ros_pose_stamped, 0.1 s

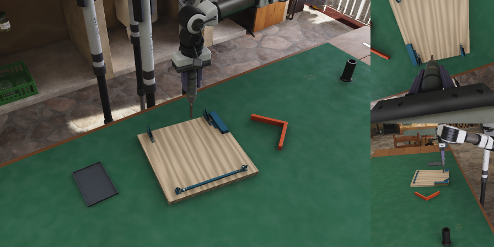R 404 -346 203, 1 0 -100, -64 -77 -1, 35. Base. Camera 825 -1198 896, -34 66 -67, 89 46 0
pose: {position: {x: 0.4037, y: -0.3463, z: 0.2034}, orientation: {x: -0.941, y: 0.338, z: -0.002, w: 0.003}}
gripper: {position: 0.0348}
base: {forward: 0.0000, left: 0.0000, turn_left: 0.000}

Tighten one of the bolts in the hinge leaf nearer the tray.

pose: {position: {x: 0.3693, y: -0.3903, z: 0.2045}, orientation: {x: -0.941, y: 0.338, z: -0.002, w: 0.001}}
gripper: {position: 0.0000}
base: {forward: -0.0001, left: -0.0001, turn_left: 0.000}
